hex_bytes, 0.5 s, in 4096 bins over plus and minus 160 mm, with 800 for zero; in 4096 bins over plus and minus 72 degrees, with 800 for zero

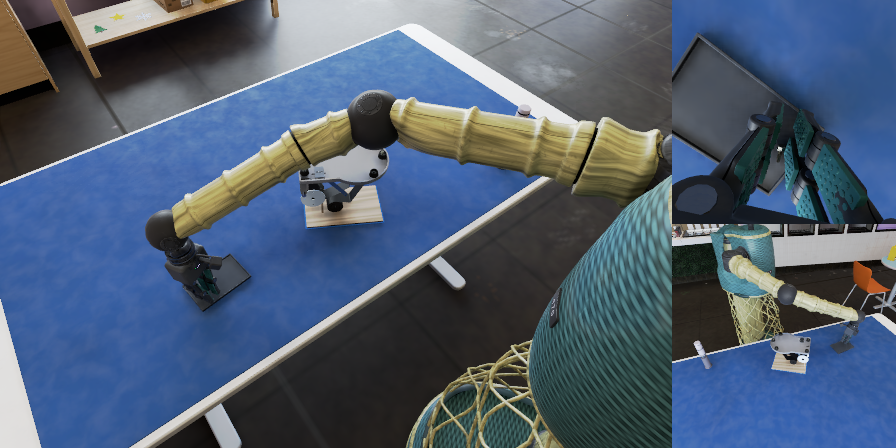R -319 950 526, 12 99 -7, -44 0 -90, 14. Base. Camera 981, 0 79 61, 100 0 0

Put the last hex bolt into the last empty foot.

80E7DC7D58207FF709DF2800800800
